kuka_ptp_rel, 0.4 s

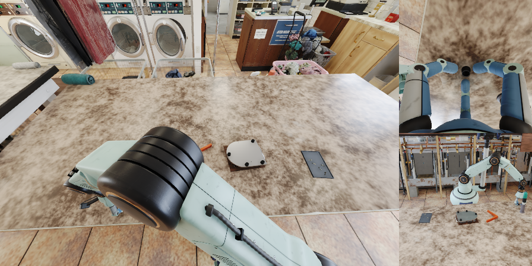R joints -66 43 86 -14 48 75, 205 524 5, -1 -1 -100, 100 -1 -1, 32, tips 0 -24 133, 21 11 133, -21 12 133. Torso joints 155. Base. Camera 57 207 639, 62 -3 -78, -4 -100 0

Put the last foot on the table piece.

PTP_REL {A1 0.07, A2 0.39, A3 0.07, A4 -0.10, A5 -0.45, A6 0.08}
